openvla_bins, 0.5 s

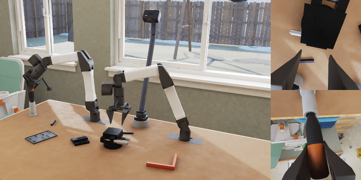R -688 2 1914, -70 64 32, -18 28 -94, 36. L -103 178 1584, -1 96 28, -96 -9 27, 64. Camera 728, 2 -96 -28

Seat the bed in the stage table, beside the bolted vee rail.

128 137 131 129 127 128 88 128 128 128 128 128 128 216
